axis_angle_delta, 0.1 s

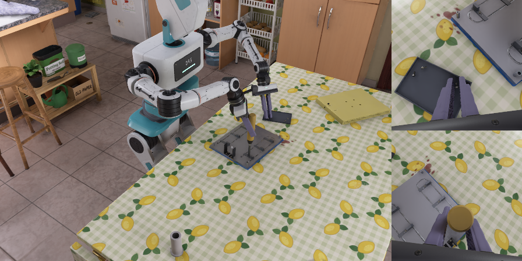R 505 -23 162, 36 21 -91, 50 -87 0, 31. L 434 312 20, 40 -30 -87, -61 -79 0, 12. Base. Camera 1045 -1211 1153, -46 65 -61, 82 57 -2

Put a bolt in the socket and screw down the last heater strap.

right position: 0.0 0.0 -0.2; rotation: -0.85 0.53 0.00 0.1; gripper: 0.0
left position: 0.0 0.0 0.0; rotation: 0.00 0.00 1.00 0.5; gripper: 0.0
base: 0.0 0.0 0.0
